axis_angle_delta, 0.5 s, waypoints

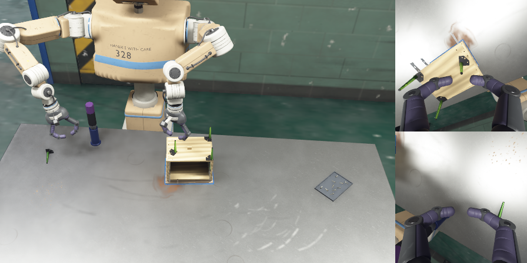R 371 -270 142, 6 30 -95, 33 -90 -27, 21, tips 0 -19 130, 0 18 130. L 425 189 222, 0 0 -100, -44 -90 0, 30, tips 0 23 130, 0 -23 131. Base. Camera 1726 316 1416, -75 -2 -66, -5 100 3

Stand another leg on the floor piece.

right position: -1.0 -12.0 -8.0; rotation: -0.87 0.40 -0.29 20.7; gripper: 2.1; thumb: 0.0 0.0 0.0; index: 0.0 0.0 0.0
left position: 0.0 0.0 0.1; gripper: 3.0; thumb: 0.0 0.0 0.0; index: 0.0 0.0 0.0
